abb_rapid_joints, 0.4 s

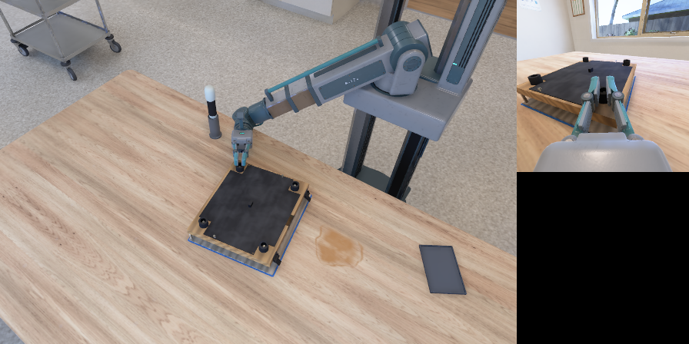R joints 51 63 63 63 98 -88 61, 567 -273 92, 82 56 11, 57 -82 1, 11. Torso joints 605. Base. Camera 1216 299 1032, -52 -40 -76, -59 80 -2
MoveAbsJ [50.5,62.7,62.6,62.8,97.9,-88.5,61.4], vmax, fine, tool0;
g_MoveTo 11.0;
Set_torso [605.0];
Set_base [0.0,0.0,0.0];

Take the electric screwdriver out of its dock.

MoveAbsJ [50.5,63.4,60.8,61.0,97.9,-88.4,62.0], vmax, fine, tool0;
g_MoveTo 30.0;
